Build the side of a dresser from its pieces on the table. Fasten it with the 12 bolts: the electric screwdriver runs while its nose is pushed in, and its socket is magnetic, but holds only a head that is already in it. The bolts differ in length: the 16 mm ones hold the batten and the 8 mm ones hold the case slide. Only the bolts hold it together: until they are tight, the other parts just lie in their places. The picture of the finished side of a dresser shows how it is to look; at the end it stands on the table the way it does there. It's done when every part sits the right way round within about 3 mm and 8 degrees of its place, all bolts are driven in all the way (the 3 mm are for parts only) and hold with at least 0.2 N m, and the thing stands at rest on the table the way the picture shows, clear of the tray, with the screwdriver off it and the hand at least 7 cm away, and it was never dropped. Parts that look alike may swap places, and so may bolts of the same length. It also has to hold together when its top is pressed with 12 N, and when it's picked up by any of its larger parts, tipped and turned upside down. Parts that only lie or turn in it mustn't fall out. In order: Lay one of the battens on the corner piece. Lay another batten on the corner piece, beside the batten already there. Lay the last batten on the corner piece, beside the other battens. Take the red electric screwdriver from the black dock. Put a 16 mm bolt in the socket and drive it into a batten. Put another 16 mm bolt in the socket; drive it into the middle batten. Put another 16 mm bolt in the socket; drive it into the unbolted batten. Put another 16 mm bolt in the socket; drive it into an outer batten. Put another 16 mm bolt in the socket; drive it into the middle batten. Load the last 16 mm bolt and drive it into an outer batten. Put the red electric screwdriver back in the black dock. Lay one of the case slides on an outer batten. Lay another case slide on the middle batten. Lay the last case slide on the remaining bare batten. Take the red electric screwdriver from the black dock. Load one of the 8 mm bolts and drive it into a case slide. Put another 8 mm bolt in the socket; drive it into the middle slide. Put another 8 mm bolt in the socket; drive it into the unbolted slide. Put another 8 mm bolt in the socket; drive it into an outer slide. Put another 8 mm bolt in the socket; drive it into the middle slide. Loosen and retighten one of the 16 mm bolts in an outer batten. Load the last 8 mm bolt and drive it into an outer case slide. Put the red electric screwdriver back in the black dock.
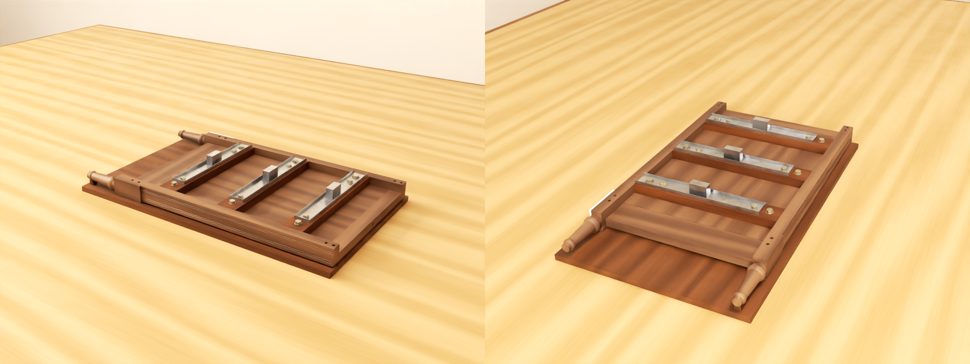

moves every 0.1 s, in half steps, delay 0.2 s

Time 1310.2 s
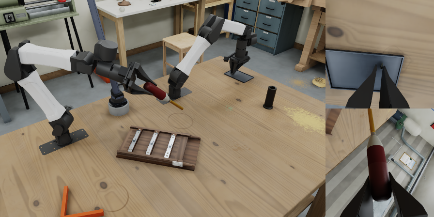C535 R488626460593527477536437569035 L597692613501600501445500583012

L499510504
L500506503
hold
hold
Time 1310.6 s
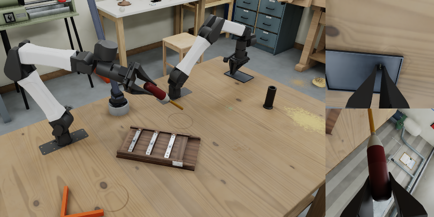C535 R488626460593527477536437569035 L597694614501600501445500583012

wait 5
L501502501
L501500501
hold
hold
L500502503500498500497
hold
hold
